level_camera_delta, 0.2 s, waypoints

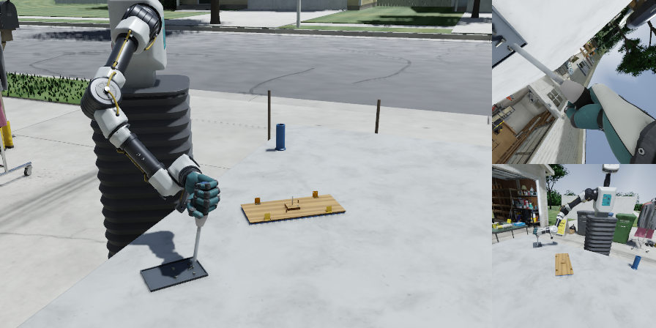R -133 507 1048, -26 -13 -96, 93 22 -29, 0, tips 35 63 103, 20 37 68, 6 34 69, -9 32 63, -22 31 60. Base. Camera 692, 0 35 94, 100 1 0

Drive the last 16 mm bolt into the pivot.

R500504500500500500500t499501499i501509487m500510492r498512490l501508487 B500500500
